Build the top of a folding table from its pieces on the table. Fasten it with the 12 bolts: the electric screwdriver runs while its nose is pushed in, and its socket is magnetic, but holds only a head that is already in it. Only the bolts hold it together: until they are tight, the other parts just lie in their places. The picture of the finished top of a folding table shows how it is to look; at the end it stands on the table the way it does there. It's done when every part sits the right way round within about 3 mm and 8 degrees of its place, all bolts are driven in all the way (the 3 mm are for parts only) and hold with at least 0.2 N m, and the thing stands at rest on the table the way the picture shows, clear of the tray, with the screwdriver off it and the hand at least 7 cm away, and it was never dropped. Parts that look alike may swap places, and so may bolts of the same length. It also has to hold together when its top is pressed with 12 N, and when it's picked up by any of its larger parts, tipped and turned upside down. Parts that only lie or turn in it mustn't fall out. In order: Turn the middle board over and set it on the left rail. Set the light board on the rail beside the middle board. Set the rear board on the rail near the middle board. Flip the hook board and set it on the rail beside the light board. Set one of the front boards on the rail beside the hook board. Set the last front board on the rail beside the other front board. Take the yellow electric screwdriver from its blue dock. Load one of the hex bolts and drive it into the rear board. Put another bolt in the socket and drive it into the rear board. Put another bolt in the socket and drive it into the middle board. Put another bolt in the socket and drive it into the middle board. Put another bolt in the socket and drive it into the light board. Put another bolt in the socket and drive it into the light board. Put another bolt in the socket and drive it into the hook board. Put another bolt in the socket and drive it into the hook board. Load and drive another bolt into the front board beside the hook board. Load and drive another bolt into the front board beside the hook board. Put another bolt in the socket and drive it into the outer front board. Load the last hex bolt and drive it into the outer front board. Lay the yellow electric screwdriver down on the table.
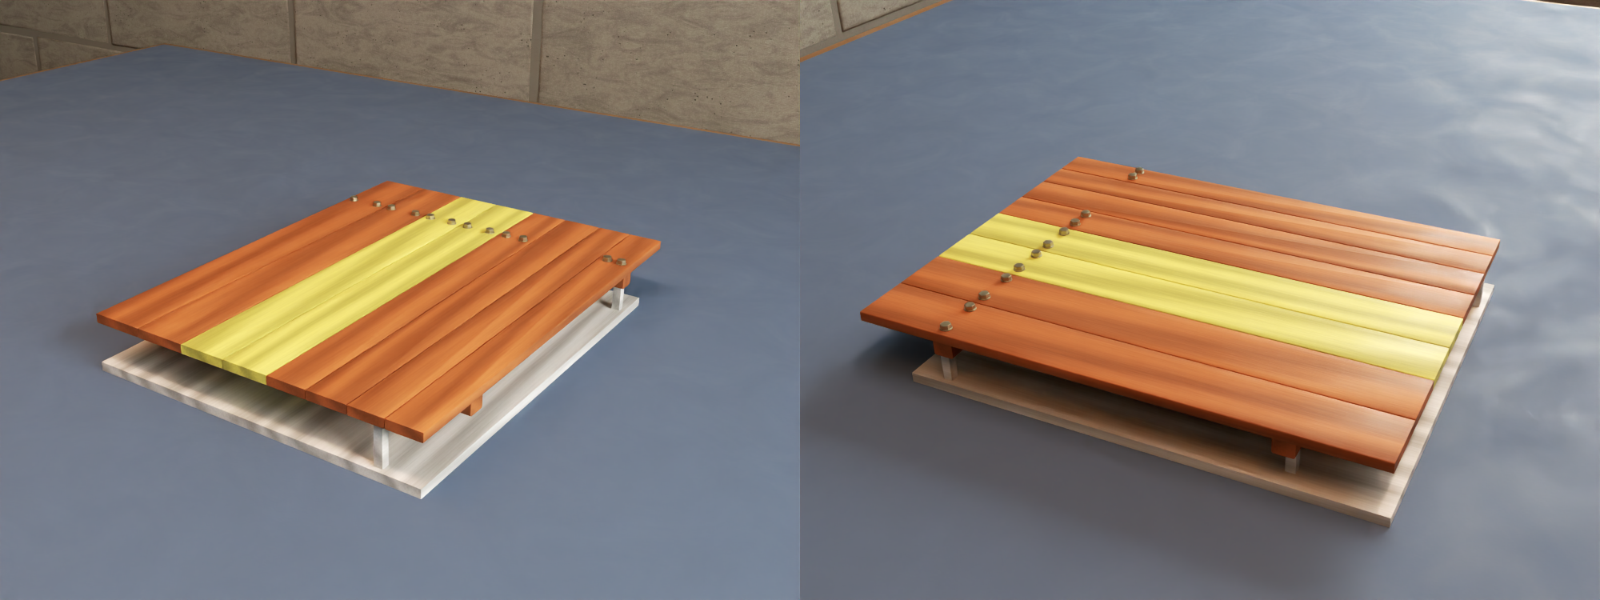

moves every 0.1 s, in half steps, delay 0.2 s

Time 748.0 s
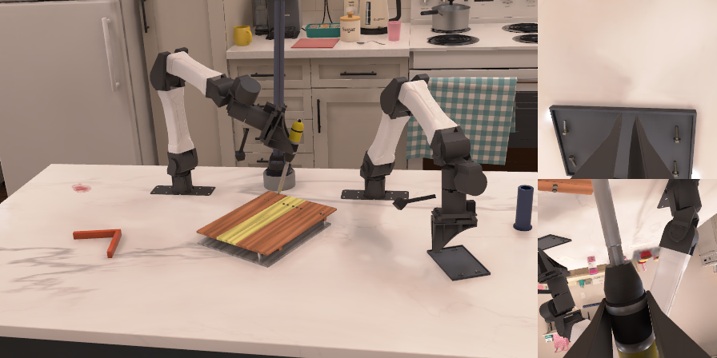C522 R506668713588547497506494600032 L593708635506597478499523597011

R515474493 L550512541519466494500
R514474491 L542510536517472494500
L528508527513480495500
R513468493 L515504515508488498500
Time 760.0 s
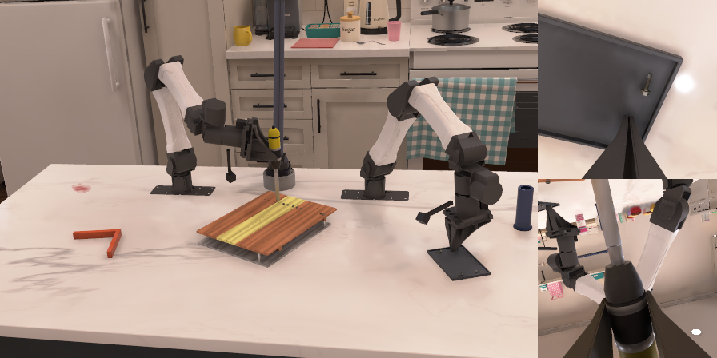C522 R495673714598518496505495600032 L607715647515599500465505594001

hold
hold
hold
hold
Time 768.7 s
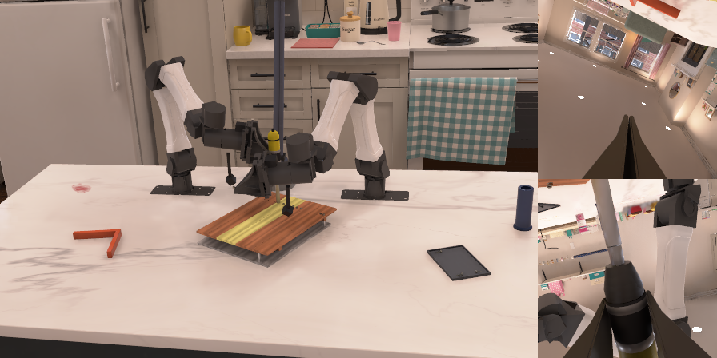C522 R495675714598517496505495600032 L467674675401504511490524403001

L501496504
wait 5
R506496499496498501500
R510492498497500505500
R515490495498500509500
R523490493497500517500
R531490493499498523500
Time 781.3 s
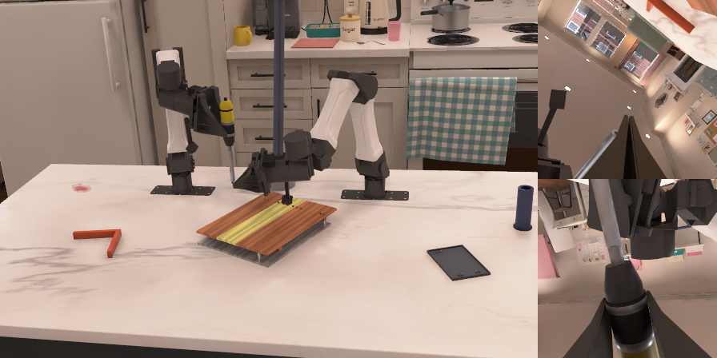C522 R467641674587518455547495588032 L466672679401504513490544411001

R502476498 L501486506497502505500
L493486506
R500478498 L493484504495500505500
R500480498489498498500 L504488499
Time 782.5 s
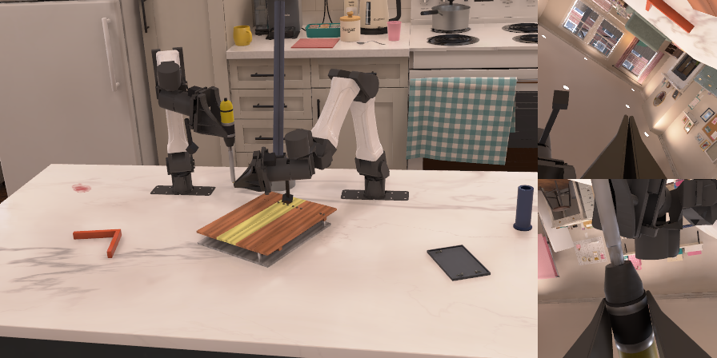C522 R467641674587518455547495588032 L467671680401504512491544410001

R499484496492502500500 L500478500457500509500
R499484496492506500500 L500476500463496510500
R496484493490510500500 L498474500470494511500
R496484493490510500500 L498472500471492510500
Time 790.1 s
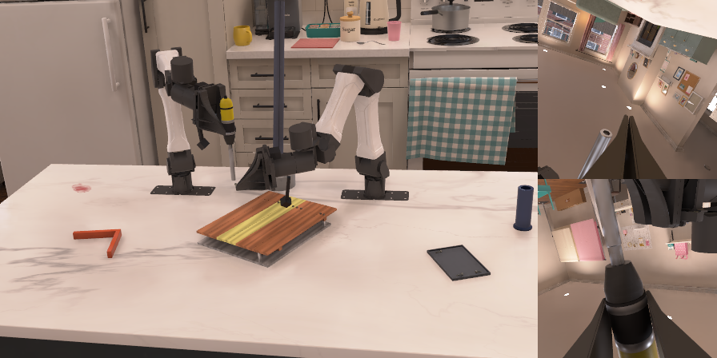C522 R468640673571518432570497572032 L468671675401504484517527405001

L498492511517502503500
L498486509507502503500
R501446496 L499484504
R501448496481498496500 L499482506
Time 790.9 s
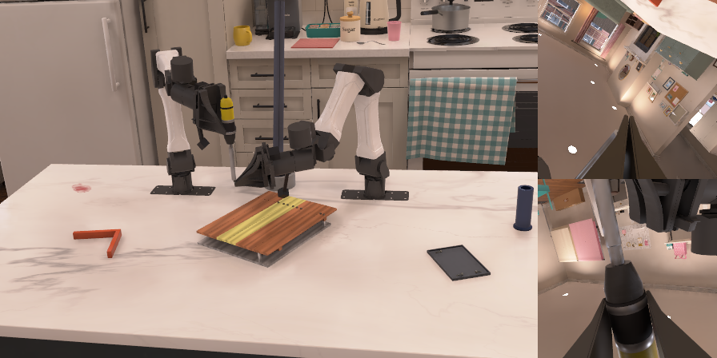C522 R468640673572517432569497572032 L468669678401504484516544411001

R499458496 L500484500495500505500
R499460496485500497500 L508482500
R499462496487500497500 L499482506495500505500
R499464496 L493482508
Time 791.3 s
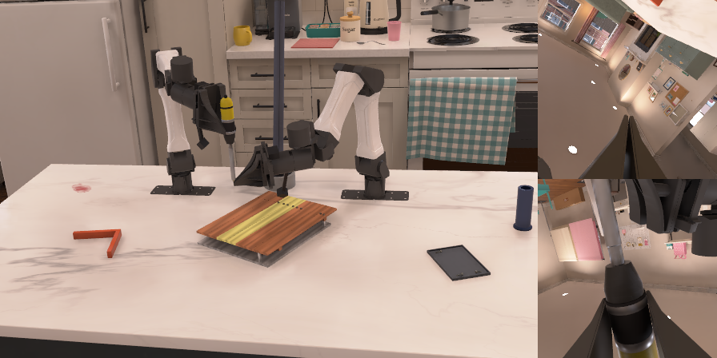C522 R468640673571517432569498572032 L467669678401503484516543411001

R499466494487502497500 L499480504493500506500
L501478506489500506500
R497466495 L500478502476500503500
R497468497487500499500 L498480498461500500500
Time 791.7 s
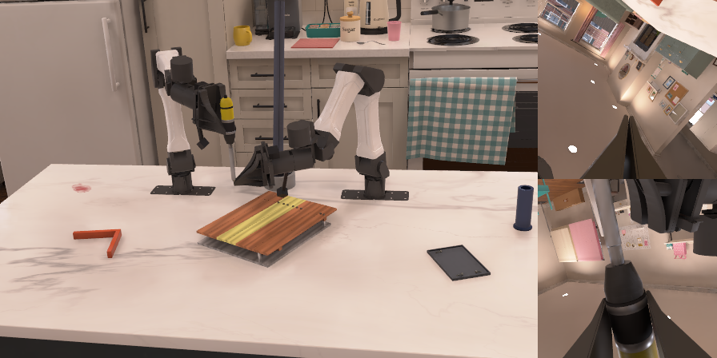C522 R468640673572518432569497572032 L467669679401503484516543411001

R497468497 L500480498455500499500
L502478498457498499500
R499466494487504499500 L502474498464494502500
R497468495487508499500 L500472498468492503500
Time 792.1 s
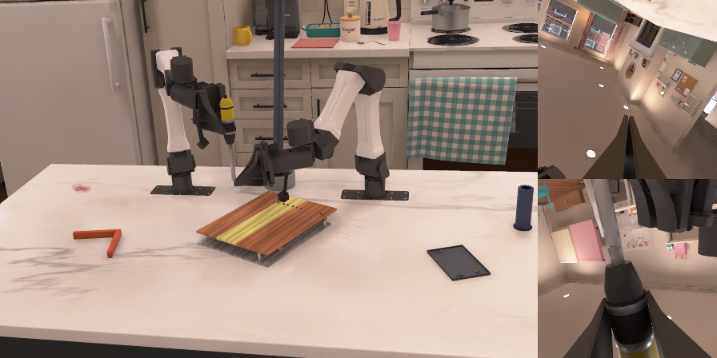C522 R468640673571518432569497572032 L467669679401503483517529406001

R494470493485510499500 L497470497472492504500
R495470495485512499500 L497470497477490505500
R496470493487516499500 L498470498483488508500
R496472493489518498500 L498468498490486510500
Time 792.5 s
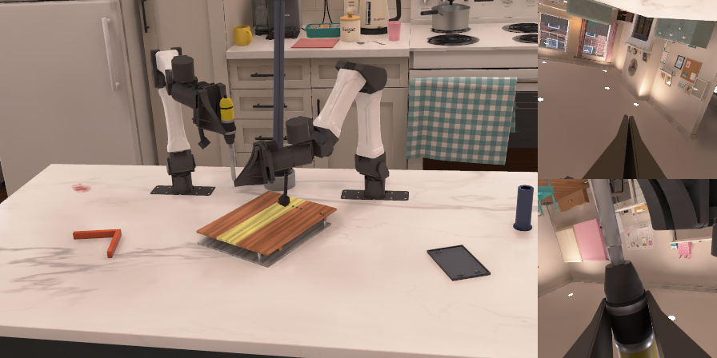C522 R468640673570518431571497571032 L467669678402503478522509403001

R496470493489518498500 L500468500494484511500
R497470495489518496500 L500468502496484511500
R497468495487520497500 L503470503496484509500
R497468495487520497500 L499470504496484509500
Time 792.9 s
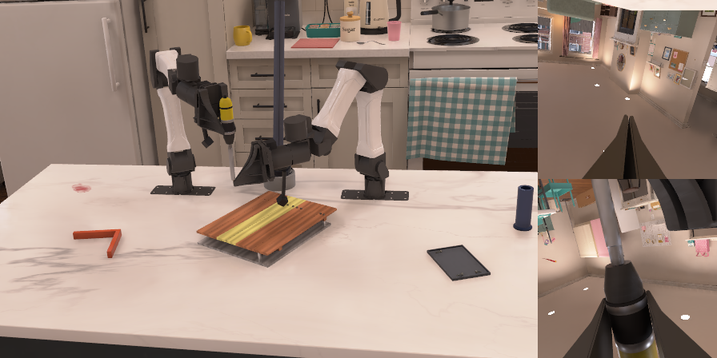C522 R467640673562518424578497563032 L467668677405501468532503405001

R497468495487520499500 L498470502496484511500
R496466493487520497500 L497470503496484511500
R496466493489520496500 L498470500496484511500
R497466495489520496500 L498470500496484511500
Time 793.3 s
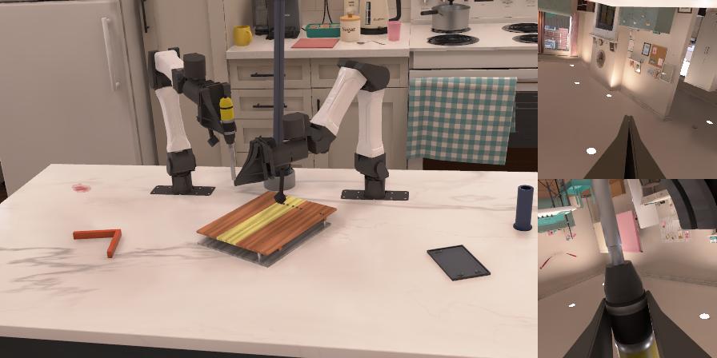C522 R468640673553518417585498553032 L468668678410501457543505410000

R497466495489520496500 L500470500496484511500
R497464495487518497500 L502468502496484511500
R497464495487518495500 L500468502496482511500
R496466493489516494500 L498470500496486511500
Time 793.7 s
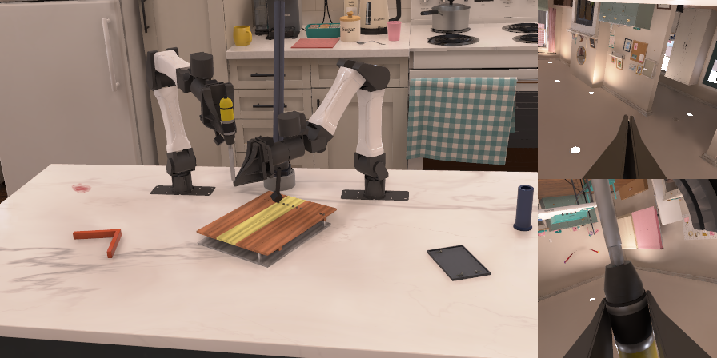C522 R467641672542519411591498542032 L468668678415501447553506415001

R496466491489504494500 L497470497494498509500
R498462492487494495500 L499476494493508508500
R503448493482494494500 L500490500497510505500
R500434492478498490500 L504506501500504500500
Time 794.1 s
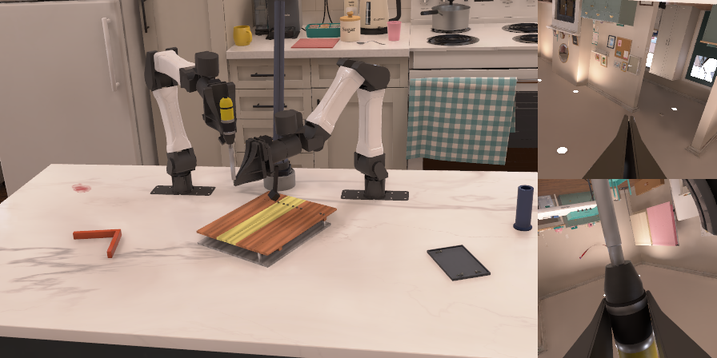C522 R467641672535519408594498535032 L468668677420501441559507420001

R500424492475500489500 L505518503503500495500
R500416492473502487500 L507524503505500493500
R500414492 L508526500
R498414490471502488500
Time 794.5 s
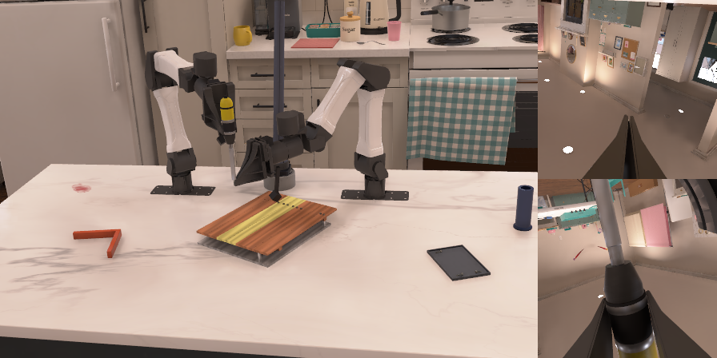C522 R467640672538519409592498538032 L468668678417501444556506417001

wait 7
R500416492473500487500 L507524503
R500430492477500489500 L505512503502500498500
R501438494479500490500 L503504503500500500514
R501440494 L504502501500500500512
hold
R498440492
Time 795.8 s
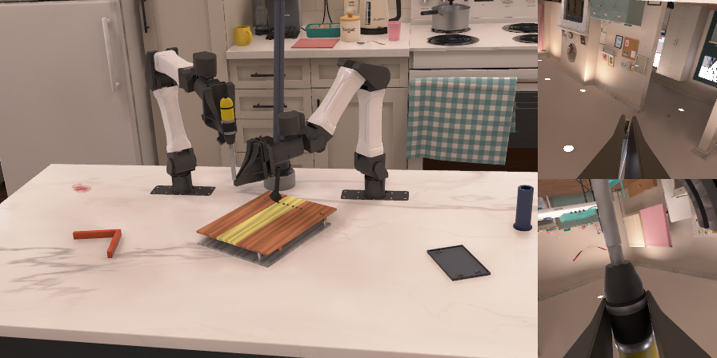C522 R467641672539519410592497539032 L468668678417500444556506417015

L500500502
hold
L500500502500500500500
hold
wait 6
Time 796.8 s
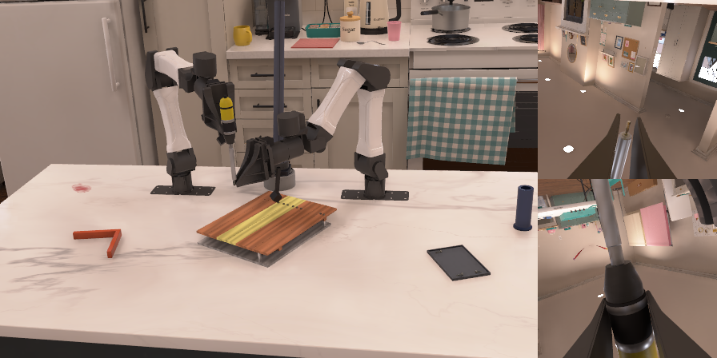C522 R467640672538518409592497538032 L468669678417500444556506417013

hold
hold
hold
hold
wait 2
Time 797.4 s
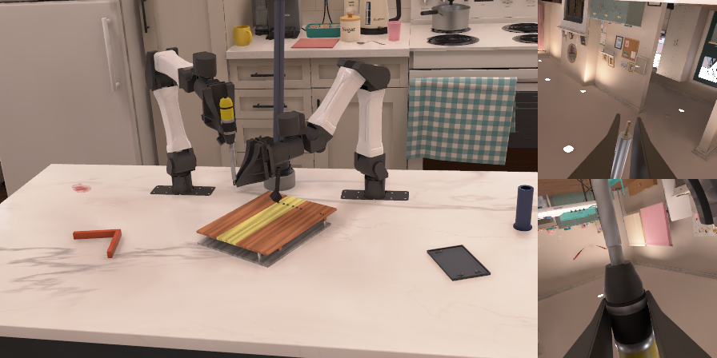C522 R467640672538518409592497538032 L468669678417500444556506417013

hold
hold
hold
hold
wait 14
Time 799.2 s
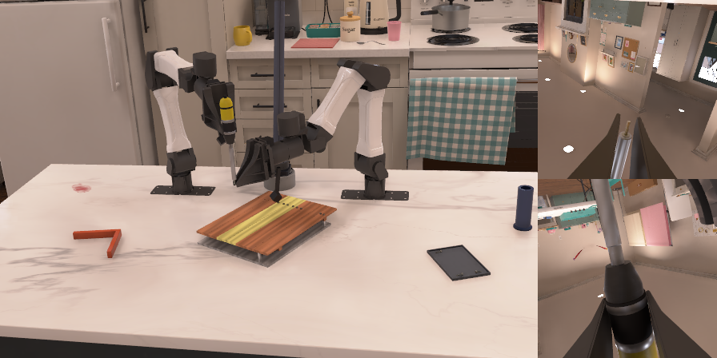C522 R467640672538518409592497538032 L468669678417500444556506417013

hold
hold
hold
hold
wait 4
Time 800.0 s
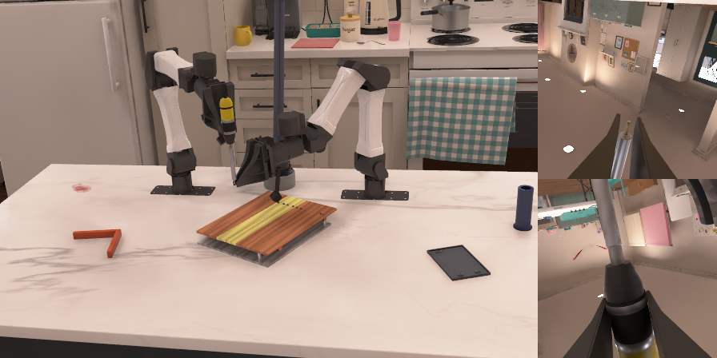C522 R467640672538518409592497538032 L468669678417500444556506417013

hold
hold
hold
hold
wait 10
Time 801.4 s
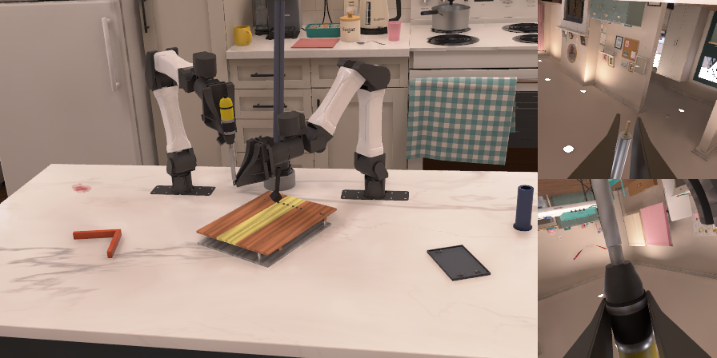C522 R467640672538518409592497538032 L468669678417500444556506417013

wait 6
L505500505
R503438495 L512502510
R503436495 L524504509502498500500
R501434494 L536506505504496501503
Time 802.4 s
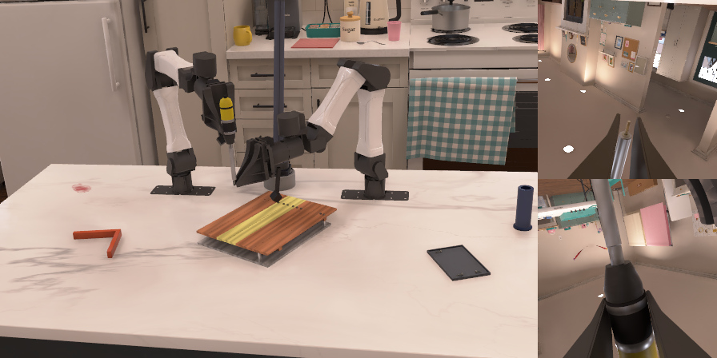C522 R467640672538518409592497538032 L468669678417500444556506417013

R501430494 L540508485511490502500
R501430496 L544512456519480502495
R501430496 L543512434523474503500
R499432496 L540510426526472505500
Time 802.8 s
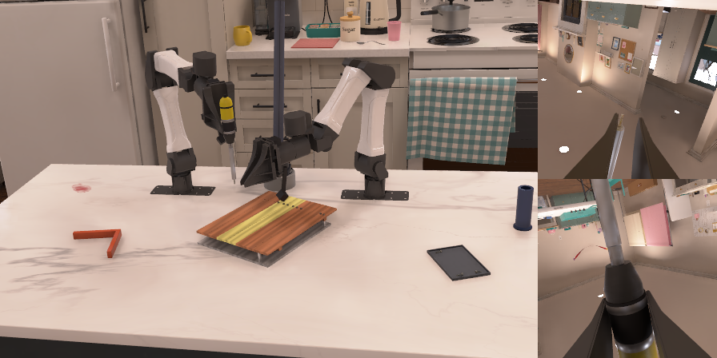C522 R467640672538518409592497538032 L474670678419502442558509419016

R503436497484500491500 L540508426526472505500
R506446499 L542512430528472504500
R509456502488502492500 L549518434528472506500
R513468505491500494500 L554522435528470506500
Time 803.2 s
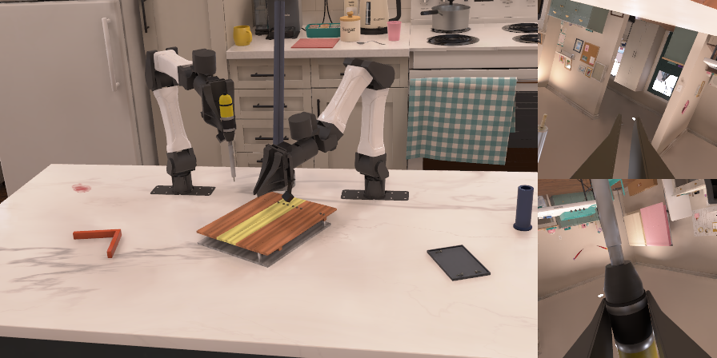C522 R467639673538519410592497539032 L483672665430511429571524434011

R518474506492500493500 L556522437526470507500
R519476504492502493500 L554518437526470507500
R521478504492502493500 L555514441524470507500
R521484504492502493500 L557512443524470509500
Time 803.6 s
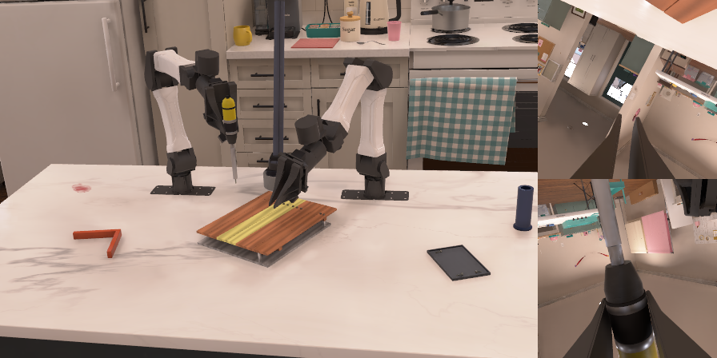C522 R469642675538523411592497538032 L493676653444522420581537454011

R522486506494502493500 L560514446524470509500
R522486506495504495500 L561518448526468509500
R524482507494504493500 L564520454524468509500
R524480507492504493500 L567520457524468509500
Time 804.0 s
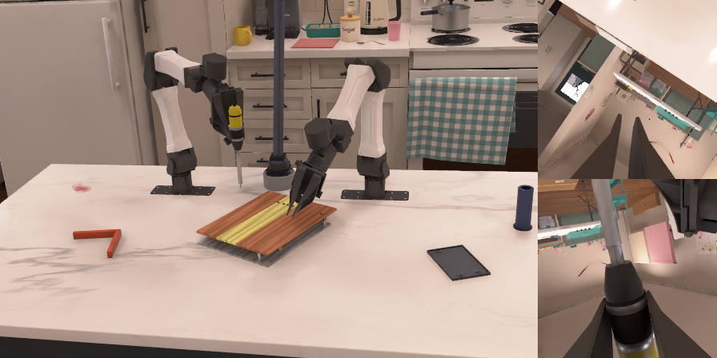C522 R472648677537530412593497538032 L504678642459533415585548477011

R526478507492504491500 L569522461524468507500
R528478506492504491500 L568524463522468510500
R528478508492504491500 L567524467522468510500
R530476508492504490500 L569522469524468509500
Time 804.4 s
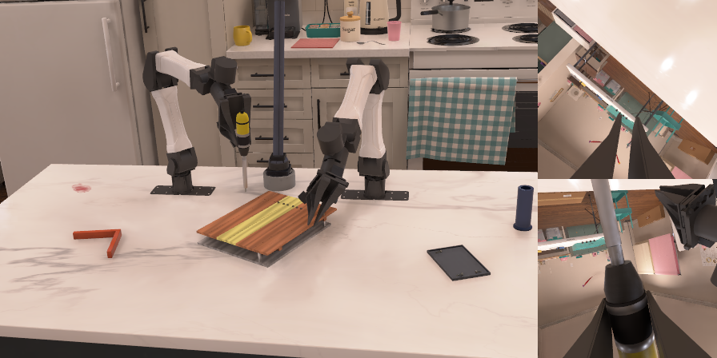C522 R475653681534535413593498536032 L517682633475545414584555504011

R530474508492504490500 L569520471522468510500
R532474505492504490500 L570522475522468510500
R532474507492504490500 L572524481522468510500
R534472507494502489500 L570524485522468510500
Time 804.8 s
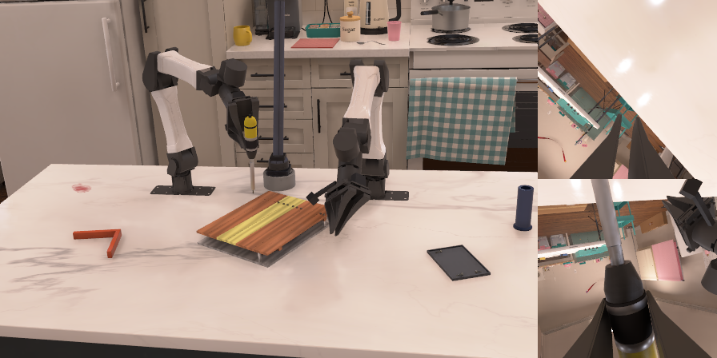C522 R480656684533538414594497534032 L530686627489556418576558529011

R533468511 L570524491522468510500
R533466511491502488500 L571526495522468510500
R532468514491502488500 L571528499522468510500
R530474514494502489500 L570530503522468510500
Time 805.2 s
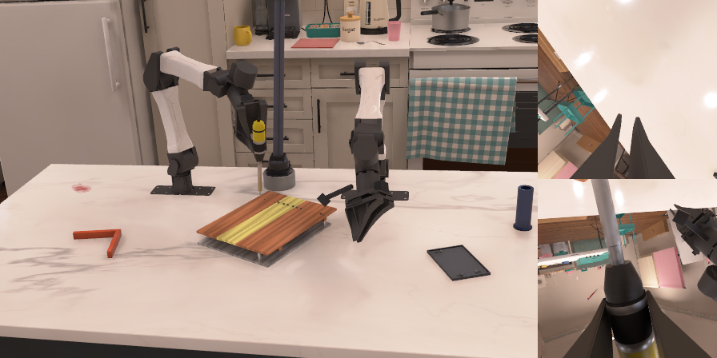C522 R484659688532542415594497534032 L542690625500566425565557550011

R530476514494502491500 L571530505522468508500
R528480515494502491500 L571530507522468508500
R528478515494502491500 L568528510522466510500
R527476513494502489500 L564526513522466510500
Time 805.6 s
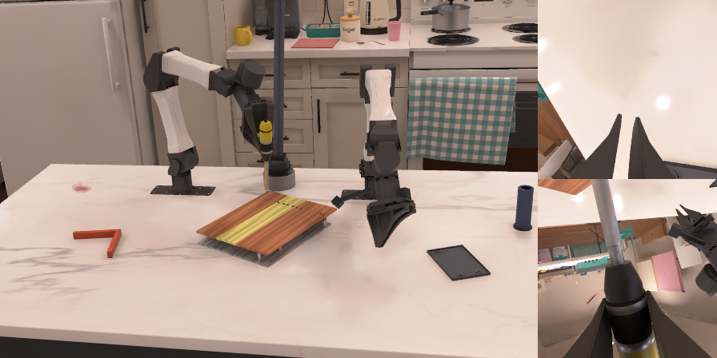C522 R489662693532544416594497534032 L557696625511578438547551572011

R525480513496500491500 L563524515522468510500
R523480513496500491500 L563522517521468510500
R523480513494500491500 L562524522521468510500
R525480513494500491500 L558524524522468510500
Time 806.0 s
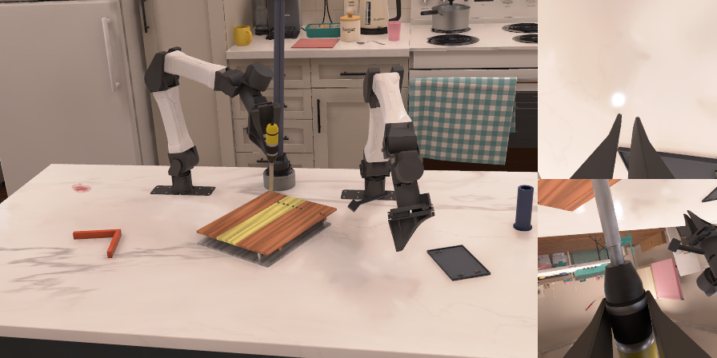C522 R492665699532548418594498535032 L570701627517587454526541587011

R522482508 L555524529522468510500
R516484501 L554524533521468510500
R513484495 L553524538521468510500
R512484491492504490500 L549522539522468510500
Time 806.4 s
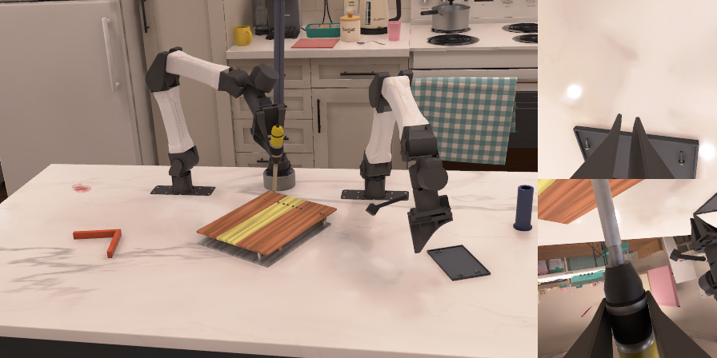C522 R495668703533550420593499537032 L580705631520593468507531595011

R514482489 L543520538522468510500
R514482489 L539518539521470510500
R512480489 L531514532516476509500
R512476489 L521508522512482508500
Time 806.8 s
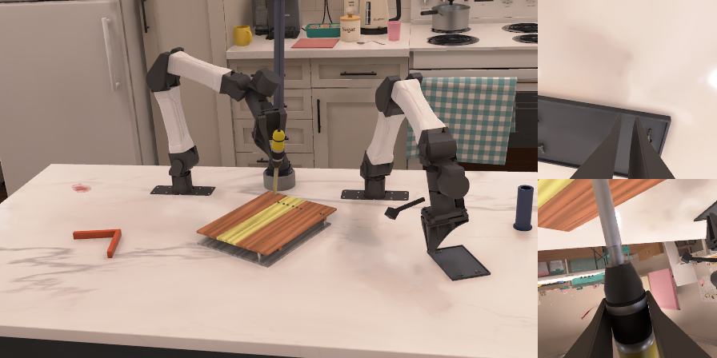C522 R495671704532551420593500537032 L592710640519598489481515597011

L511504512
hold
hold
L500504502502498502500
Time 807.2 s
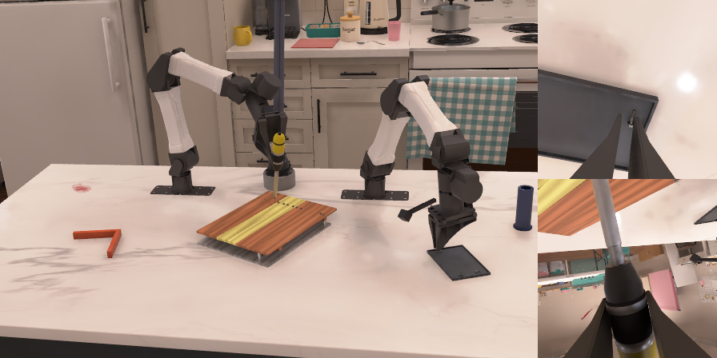C522 R495673704532551420593500537032 L596712644515599499469506595011

hold
hold
hold
hold
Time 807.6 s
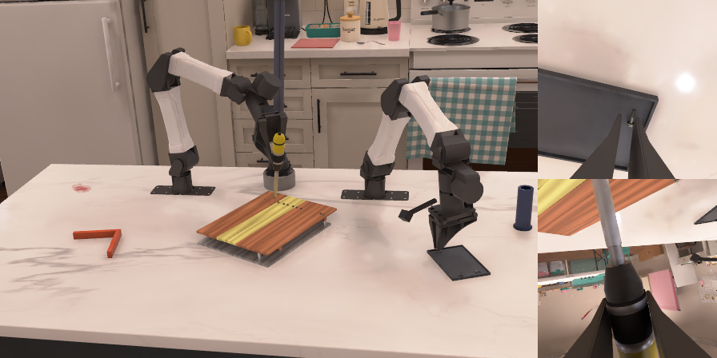C522 R495673704532551420593500537032 L596712645515599499468505595011

L500502502
hold
hold
hold
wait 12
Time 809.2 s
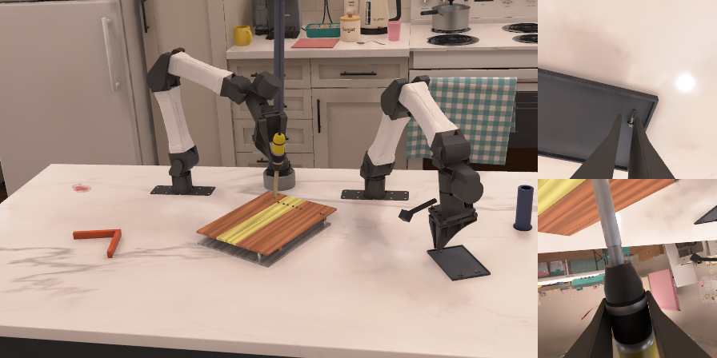C522 R495673704532551420593500537032 L596712644515599499468506595011

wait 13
R512468487 L498504502
R511472485 L498510502
R512474487491502488500 L499518504
R514476487 L497524505500498502500
R511476485 L498524502
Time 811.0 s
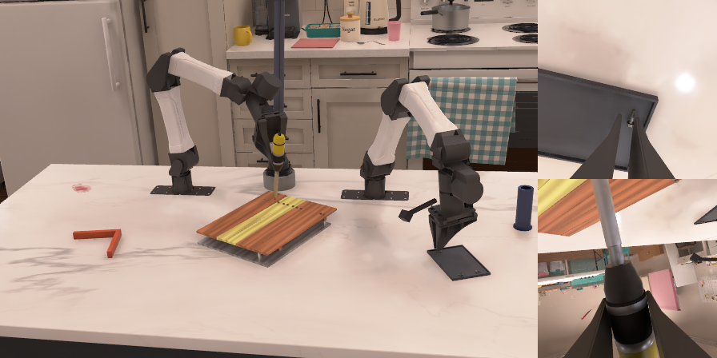C522 R495674704532551420593500537032 L596712644515599499469506595011

R509474486
R508476490494502489500 L500508500
R512478498494502491500
R513478501494502493500
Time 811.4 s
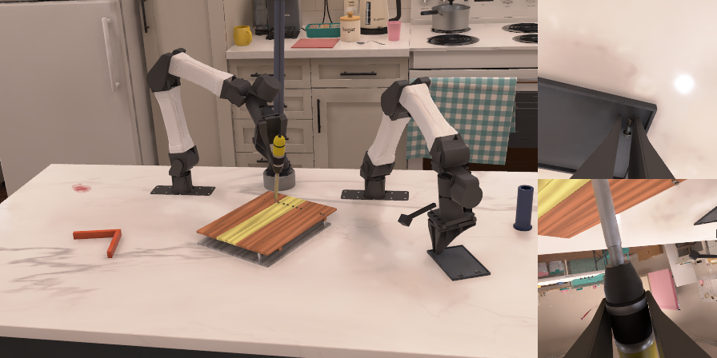C522 R495675703532551420593499537032 L596715645515599499468505595011

R508480498
R505480497
R501478496
R502476498494500491500
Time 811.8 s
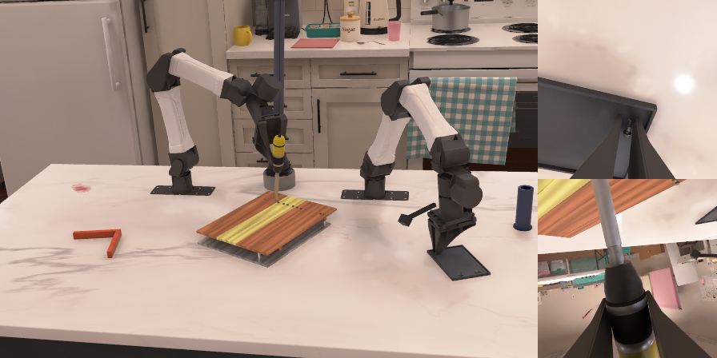C522 R495675704532550420593500536032 L596715645515599499468505595011

R504476501
R506476501
R505476497
R507476496
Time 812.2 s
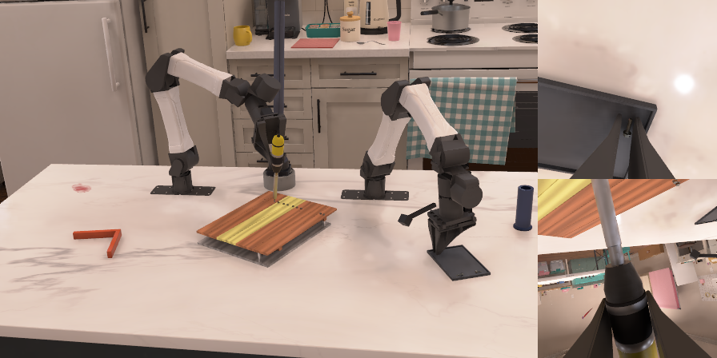C522 R495675705532550420593499537032 L596715645515599499468505595011

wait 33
L498508500500498502489
R511478494496502493500
R515478493
L498508500500500500500
